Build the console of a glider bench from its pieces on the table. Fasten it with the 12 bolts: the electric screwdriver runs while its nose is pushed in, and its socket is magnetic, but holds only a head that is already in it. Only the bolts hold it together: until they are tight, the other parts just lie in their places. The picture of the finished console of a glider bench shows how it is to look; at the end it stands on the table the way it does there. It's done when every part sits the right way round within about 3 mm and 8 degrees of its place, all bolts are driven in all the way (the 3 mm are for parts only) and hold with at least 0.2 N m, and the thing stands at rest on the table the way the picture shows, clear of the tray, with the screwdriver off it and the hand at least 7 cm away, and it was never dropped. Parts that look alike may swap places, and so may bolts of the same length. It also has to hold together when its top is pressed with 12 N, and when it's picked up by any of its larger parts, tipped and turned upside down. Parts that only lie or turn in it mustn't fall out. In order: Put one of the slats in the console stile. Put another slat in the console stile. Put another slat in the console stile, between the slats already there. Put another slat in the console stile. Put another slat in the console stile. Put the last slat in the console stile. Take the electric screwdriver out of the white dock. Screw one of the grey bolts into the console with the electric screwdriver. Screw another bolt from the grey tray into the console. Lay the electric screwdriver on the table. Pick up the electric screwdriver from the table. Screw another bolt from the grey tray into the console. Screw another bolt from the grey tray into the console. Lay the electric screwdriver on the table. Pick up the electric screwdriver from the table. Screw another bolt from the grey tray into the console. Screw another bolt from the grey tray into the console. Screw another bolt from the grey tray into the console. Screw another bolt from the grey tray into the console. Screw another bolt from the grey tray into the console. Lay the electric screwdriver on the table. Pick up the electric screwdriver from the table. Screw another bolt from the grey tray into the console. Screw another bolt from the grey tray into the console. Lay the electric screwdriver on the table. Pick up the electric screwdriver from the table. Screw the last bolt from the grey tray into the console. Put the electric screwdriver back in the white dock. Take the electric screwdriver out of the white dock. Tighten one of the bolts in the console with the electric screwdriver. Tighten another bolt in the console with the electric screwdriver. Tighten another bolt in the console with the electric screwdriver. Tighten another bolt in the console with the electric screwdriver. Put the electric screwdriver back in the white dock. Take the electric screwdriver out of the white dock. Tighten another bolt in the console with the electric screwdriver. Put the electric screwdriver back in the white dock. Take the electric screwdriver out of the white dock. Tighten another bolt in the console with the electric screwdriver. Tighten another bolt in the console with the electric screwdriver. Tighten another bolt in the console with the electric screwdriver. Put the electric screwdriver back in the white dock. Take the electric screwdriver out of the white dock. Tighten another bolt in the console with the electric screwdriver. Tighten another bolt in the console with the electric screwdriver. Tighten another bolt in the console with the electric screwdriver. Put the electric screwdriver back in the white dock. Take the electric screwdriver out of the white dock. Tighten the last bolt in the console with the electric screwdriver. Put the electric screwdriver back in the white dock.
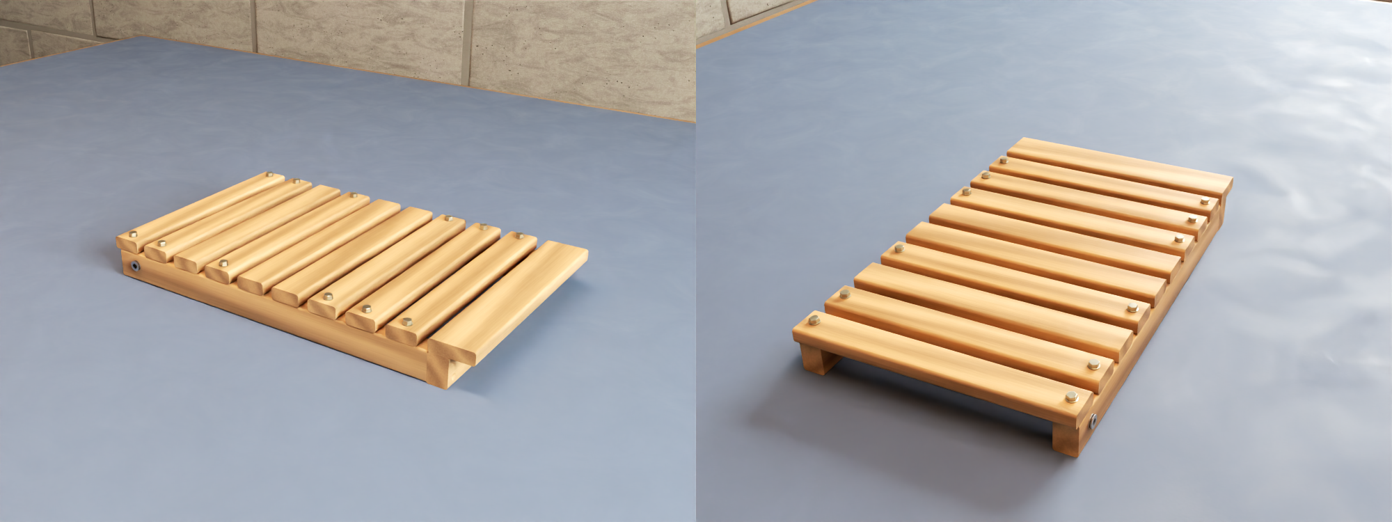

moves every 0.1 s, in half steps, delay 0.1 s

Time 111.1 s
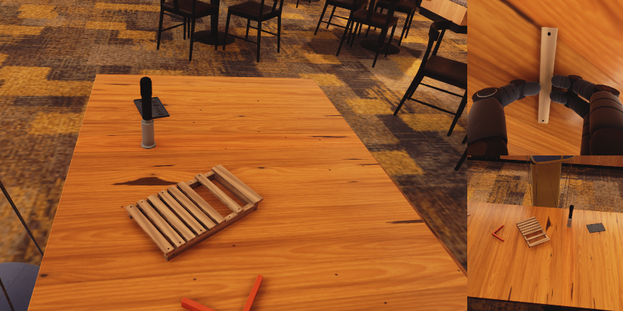C536 R492675258500600500422501437016t500481658i515519659m485519659e419505254

R497448503i500496499m500495499
R498420512
R499414529t500506497
R500438561i500496498m500495498e487498495
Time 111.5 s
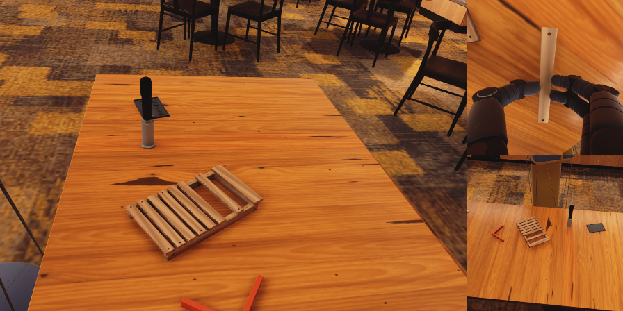C536 R492663259501600500422501437016t500481658i515519660m485519660e412502251

R504466592
R506486606501498502500i500495498
R504496607e539514514
R502498606
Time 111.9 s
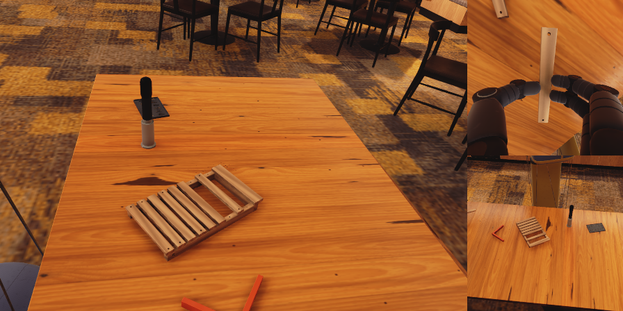C536 R494656282500600500423500436016t500481658i515519660m485519660e412502251

R500498607
R502494606
R500496607e551518522
R497498606500498500500
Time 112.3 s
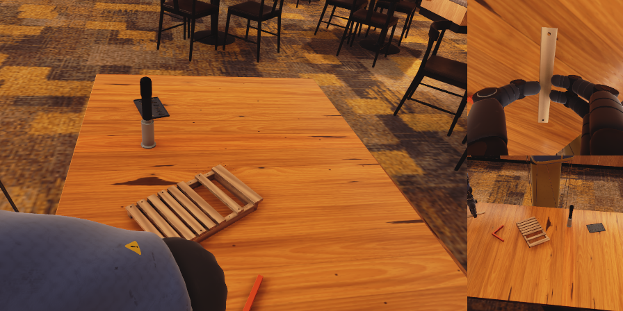C536 R494656302500600500423500437016t500481658i515519660m485519660e419504254

R499498605
R499496605
R499496605
R502496606501498502500
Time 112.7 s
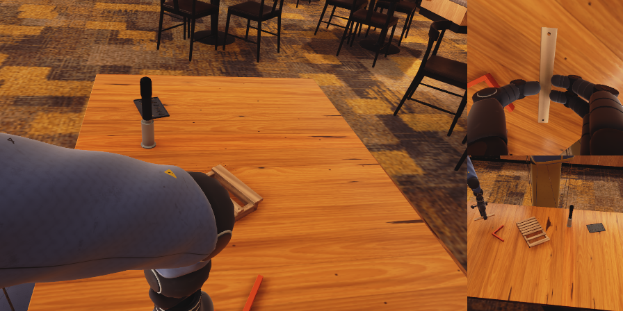C536 R494656325500600500423500436016t500481658i515519660m485519660e431507260

R503496605
R503498605
R501498604
R501498604i500496499e571514555
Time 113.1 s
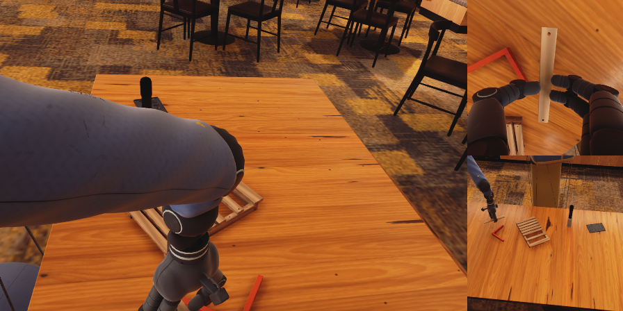C536 R495657348500600500424500435016t500481658i515519660m485519660e446511269

R502496606
R502496608502498499500
R500498607i500496498
R502496606e571514574
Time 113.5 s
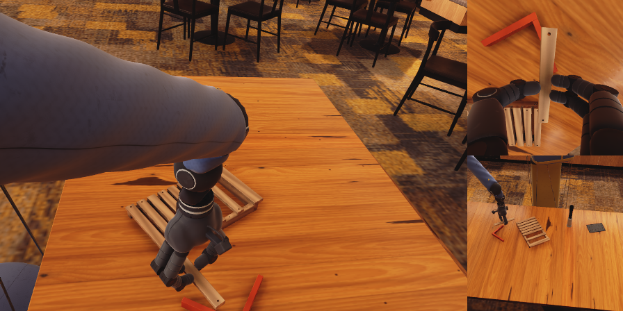C536 R496657372500600501424500435016t500481658i515519660m485519660e462515282

R502496606
R503492610500498500500
R502494608
R499500605
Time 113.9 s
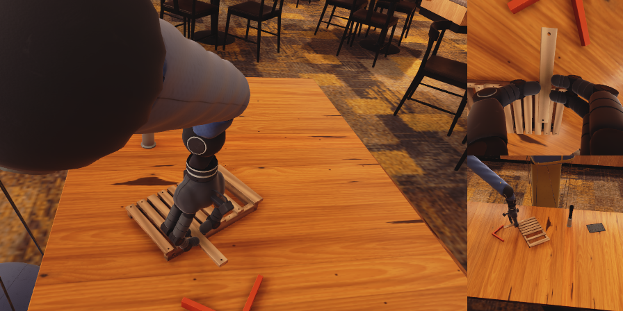C536 R497657395499600501425500434015t500481658i515519660m485519660e477518299

R499498605
R499498605
R498502603
R499508596
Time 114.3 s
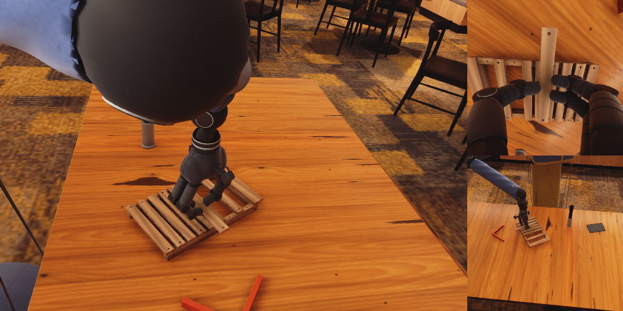C536 R498657421499600500425500434015t500481658i515519660m485519660e492523324

R500514581
R500512556e518512558
R500506535
R498502516
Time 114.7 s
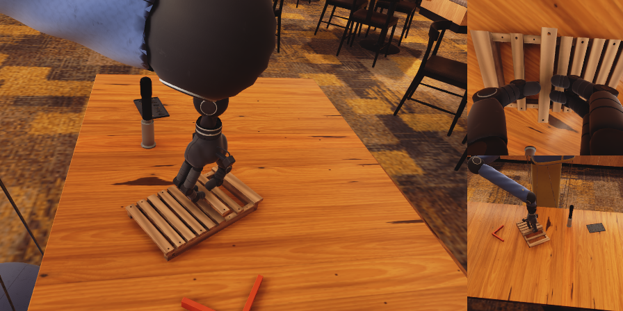C536 R498660433499600500425499434015t500481658i515519660m485519660e496525336

hold
hold
hold
hold
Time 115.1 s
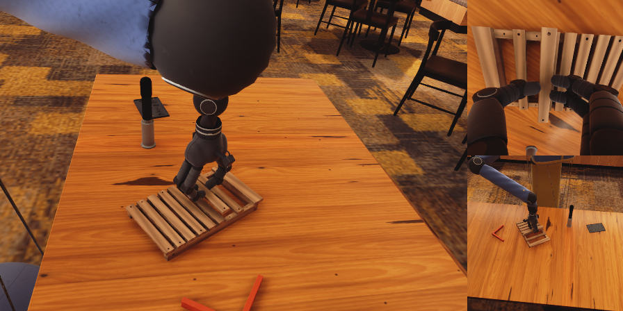C536 R498661435499600501425500434015t500481658i515519660m485519660e497526338

hold
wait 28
R502500504
R509506511499498498500
R515514515
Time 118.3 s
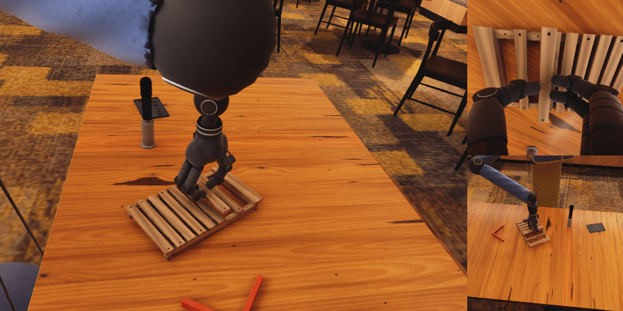C536 R499662435500600501425500433015t500481658i515519660m485519660e497526339

R515518515
R511518511
R502514506
R498508501
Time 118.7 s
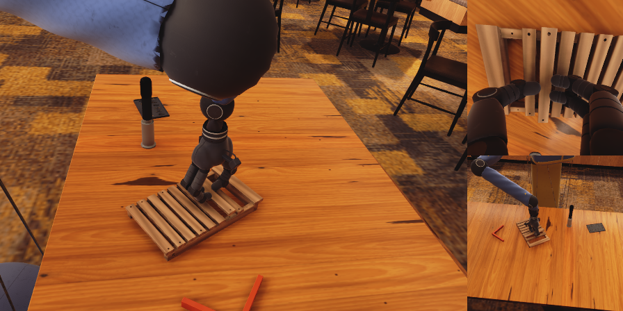C536 R502666438500600500425500433015t500481658i515519660m485519660e498528342

R497502499
hold
hold
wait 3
R498500501
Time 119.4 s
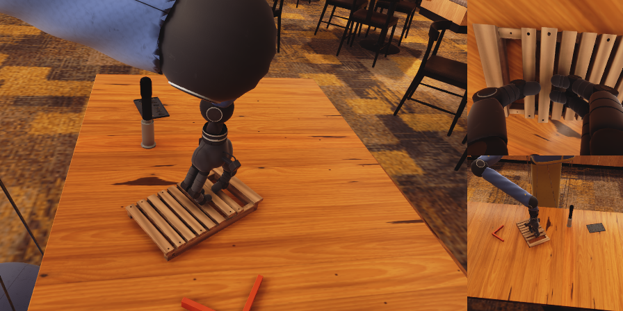C536 R502667438500600500425500433015t500481658i515519660m485519660e498529342

R498502501
hold
R496498502t500504498i500497499m500497499
R496498502t500501500i500499500m500499500
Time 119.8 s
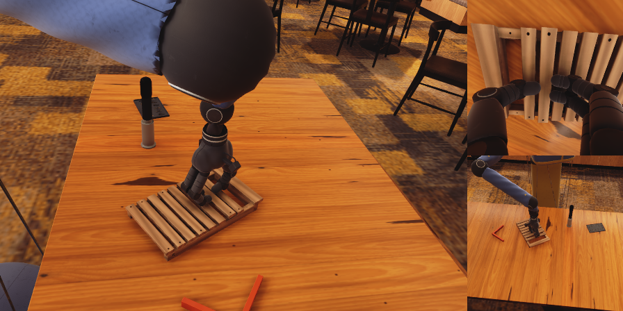C536 R502668438500600500425500433015t500481658i515519660m485519660e498529343

Rt500499500i500501500m500501500
Rt500497500i500503500m500503500
Ri500504500
Rt500497500i500503500
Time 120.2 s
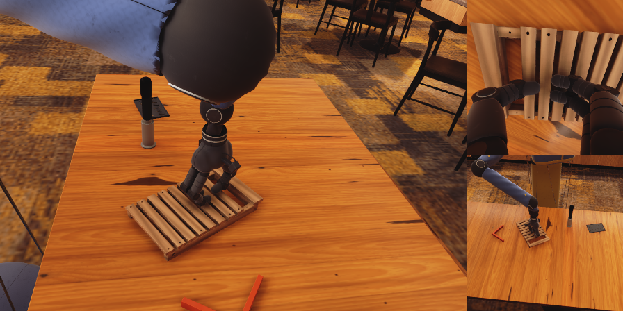C536 R502668438500600500425500433019t500479658i515520660m485520660e498530343

Ri500501500
hold
R498496501
hold
R498492501t500497501i500502500m500503500
R498484501
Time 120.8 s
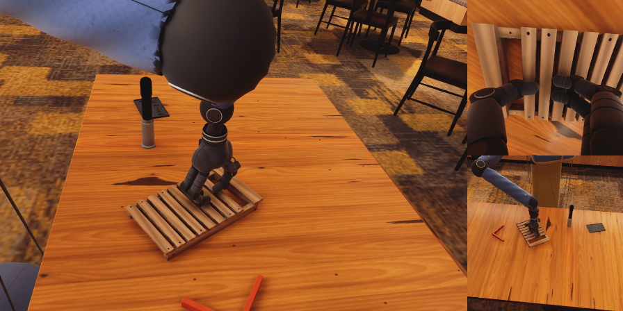C536 R502668438500600500425500433022t500477658i515522660m485522660e498530343

R497474499t500494501i500505500m500505500
R496466500t500496500m500504500
R496468500
R496480502
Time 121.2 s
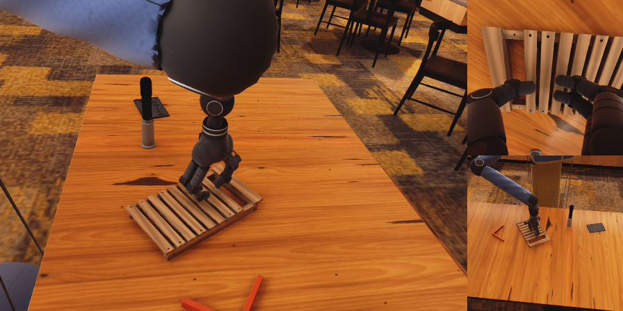C536 R502662438500600501425501433032t500472659i515527660m485527660e498527341

R498492501
hold
hold
hold
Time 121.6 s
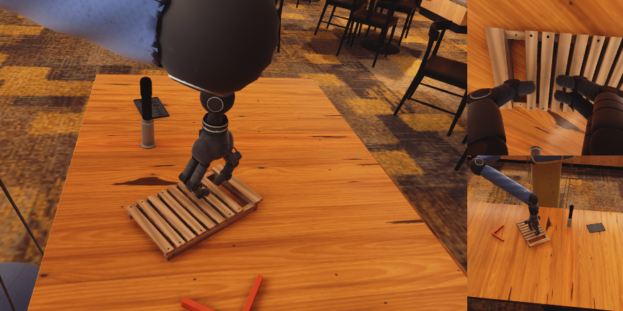C536 R502661438500600500425500433033t500472659i515527660m485527660e498526341

hold
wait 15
R498488496
R500472489
R507470465e491478465
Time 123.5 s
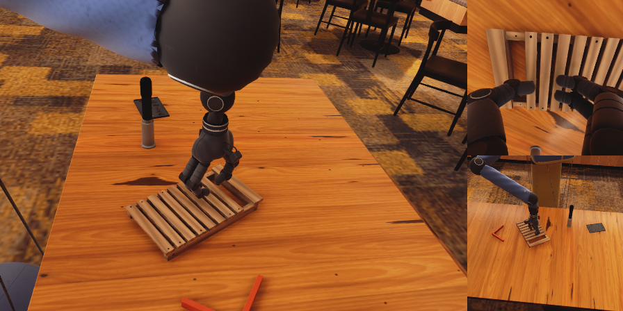C536 R502659437500600500426500433033t500472659i515527660m485527660e498526340

R515484428500498500500
R521494406
R524498398500498500500
R524498398498496501500e462484421
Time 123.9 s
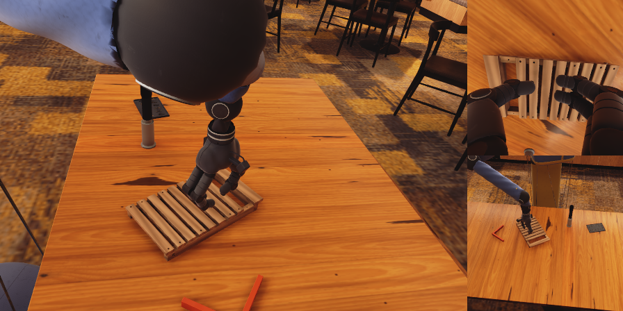C536 R506656421500600501426501432033t500472659i515527660m485527660e493522327

R524496398
R525496400500496500500
R523498401
R525496400499498498500
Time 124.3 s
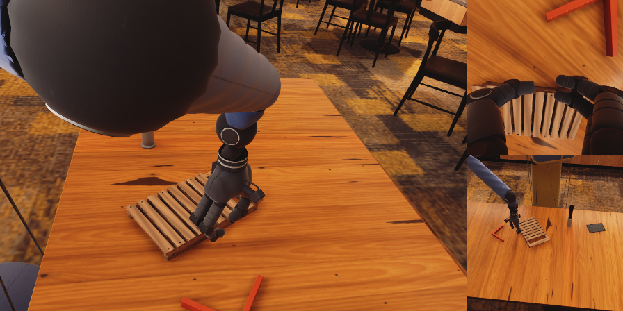C536 R512657398500600500428500430033t500472659i515527660m485527660e484519310

R525498400499496498500
R525498400e459486444
R523496401500498500500
R523494401500496500500
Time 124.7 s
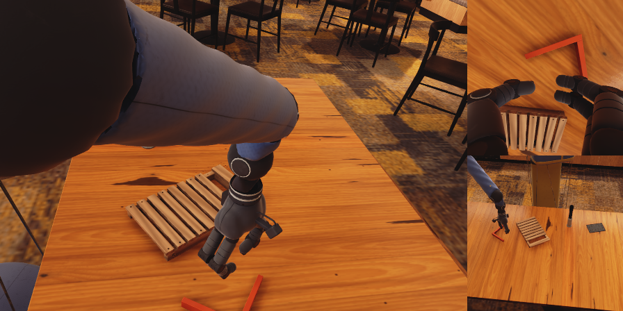C536 R518657376500600501430500429033t500472659i515527660m485527660e474516295

R524496398
R524496398499498498500
R524496398497496499500
R522496397
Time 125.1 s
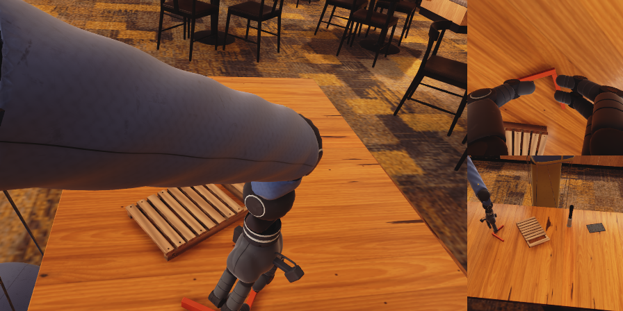C536 R524656353500600501432501427033t500472659i515527660m485527660e464514284

R522498399500498500500
R524498398500496500500e473490477
R526496398
R524496398499498498500
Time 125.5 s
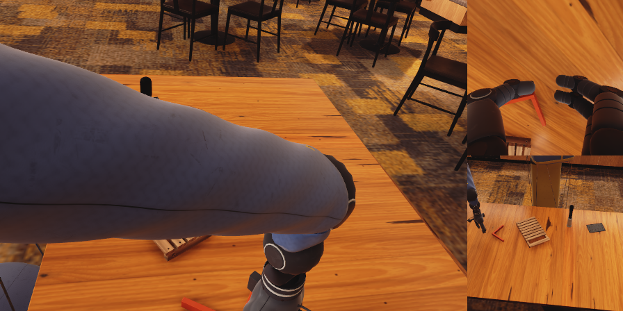C536 R530657330499600501434500425033t500472659i515527660m485527660e456512277

R524496398499498498500
R522494397499496498500
R523496397
R524496398499498498500
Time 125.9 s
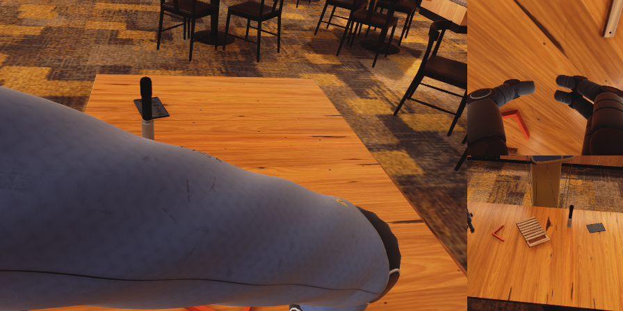C536 R537657304500600501436501423033t500472659i515527660m485527660e450510272

R523496401499496498500
R522496399497496499500
R524496398497498499500
R525498400499498498500
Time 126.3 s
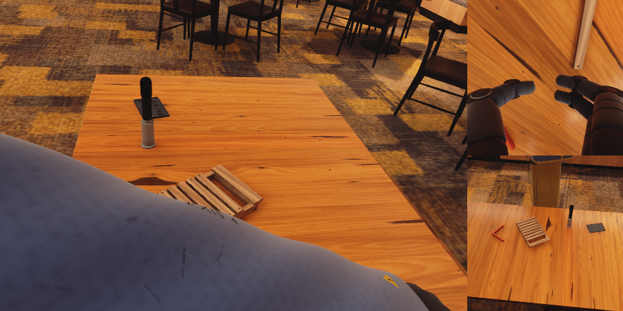C536 R542657285500600501437500422033t500472659i515527660m485527660e449511271

R524500398499496498500
R523508406
R519518416e544522538
R515522433
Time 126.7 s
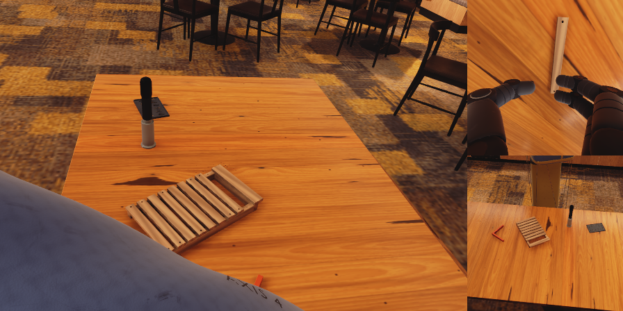C536 R547659263500600501439501421033t500472659i515527660m485527660e452513274

R510518457497500499500
R504512479
R499500492
hold
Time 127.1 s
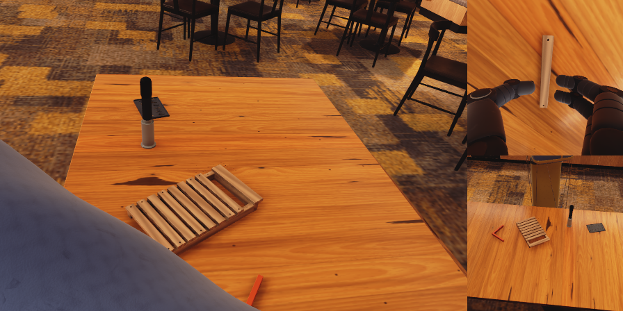C536 R550663254500600501439500421033t500472659i515527660m485527660e457516279

hold
hold
hold
hold
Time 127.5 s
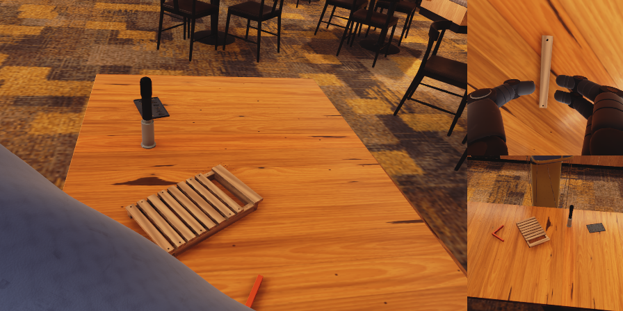C536 R550663254500600500439500421033t500472659i515527660m485527660e457516278

hold
hold
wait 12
R496502502
R494518502
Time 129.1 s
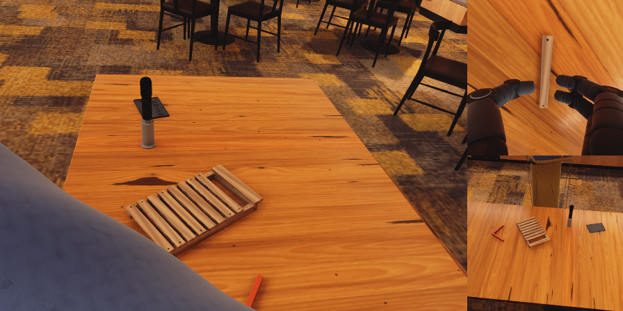C536 R550663254500600500439500421033t500472659i515527660m485527660e457516278

R493534503t500501500i500499500m500499500
R495542504
R494540502t500503500
R496530502t500504499i500498499m500498499
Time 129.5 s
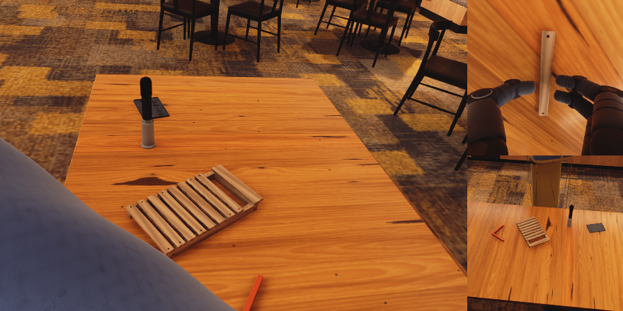C536 R549671254500600500439500421032t500472659i515527660m485527660e460520281

R496518502t500506498i500497498m500497498
Rt500506497i500496498m500496498
Rt500504498
R498494501t500496501i500500501m500500501
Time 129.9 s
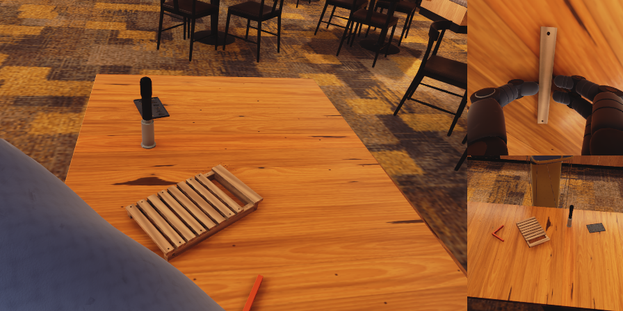C536 R549675254500600500439500421022t500479656i515523658m485523658e461523283

R498496501
Rt500495502
Rt500501501i500498501m500498501
Rt500502500i500499500m500499500
R496496502t500504499i500497499m500497499
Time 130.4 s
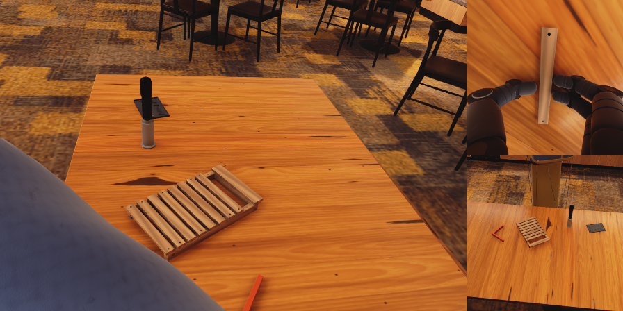C536 R549676254500600500439500421026t500475658i515523660m485523660e461523283

Rt500506498i500496498m500496498
hold
Rt500504499i500497499m500497499
Rt500503499i500497499m500497499
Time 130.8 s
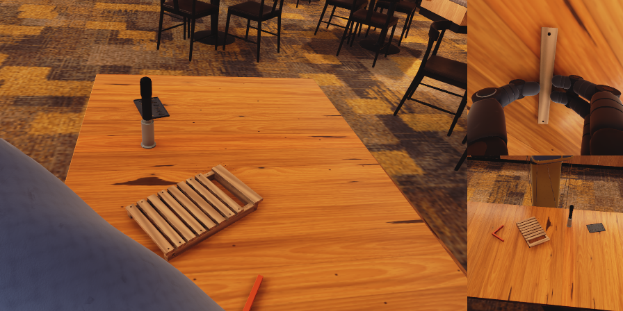C536 R549676254500600500439500421017t500480657i515520658m485520658e461523283

Rm500497500
Rt500503499i500497500
Rt500504499m500497500
Ri500496499m500496499
Rt500505498i500496499
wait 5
R498492501
R498472501
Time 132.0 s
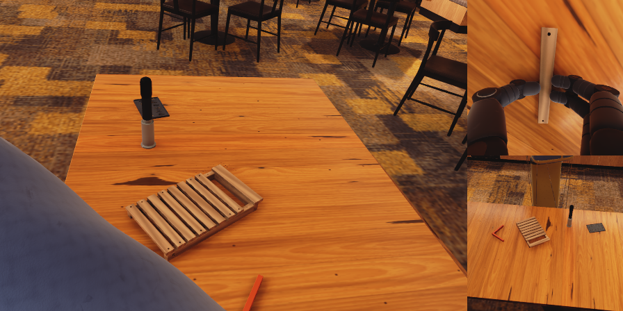C536 R549675254500600500439500421016t500481658i515519659m485519659e461523283

R495446504m500496499
R492418512
R491410530i500496499
R484434564501502502500t500506497
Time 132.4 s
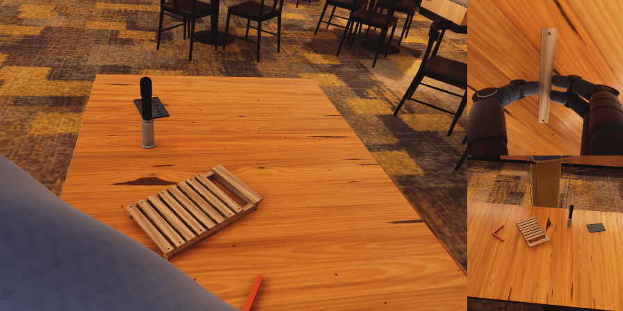C536 R549663256501600500439500421016t500481658i515519659m485519659e457516278

R477466594
R476488608501502502500i500495498m500495498
R477496610501504502500
R476498608
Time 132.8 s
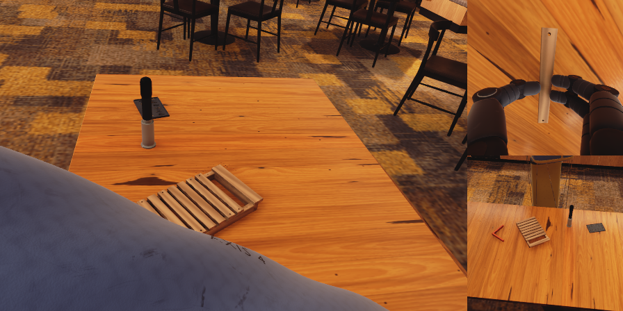C536 R544656279500600499437500422016t500481658i515519660m485519660e450510272

R476498606502504499500
R474498607
R474496607503504501500
R476496606
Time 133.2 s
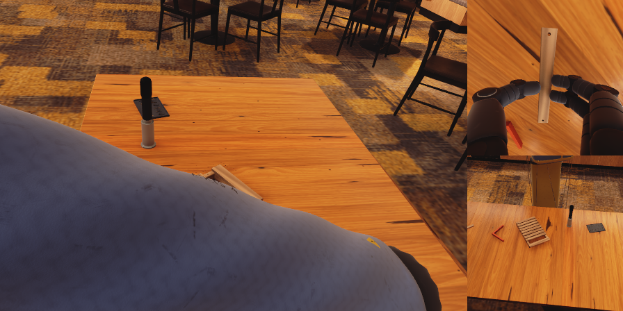C536 R539656303501600500435500424016t500481658i515519660m485519660e451511273

R475496604501502502500e526506521
R477496603500504500500
R477496605
R476496606501502502500
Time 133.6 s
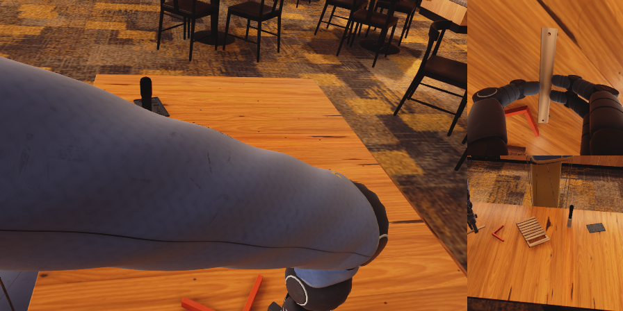C536 R535656323501600500433500425016t500481658i515519660m485519660e454511275

R478496607501504502500
R476498606e539512536
R476496606502502499500
R478494607502504499500
